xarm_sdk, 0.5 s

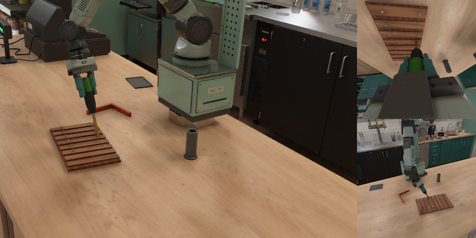R 431 -68 167, -3 42 -91, -100 -9 0, 36. Camera 1018 1282 736, -54 -73 -41, -82 57 6
arm.set_servo_cartesian([430.9, -67.9, 167.4, -179.8, 24.7, -84.8])
arm.set_gripper_position(328)

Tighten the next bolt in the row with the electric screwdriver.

arm.set_servo_cartesian([428.3, -70.4, 186.1, -179.9, 18.9, -85.0])
arm.set_gripper_position(237)
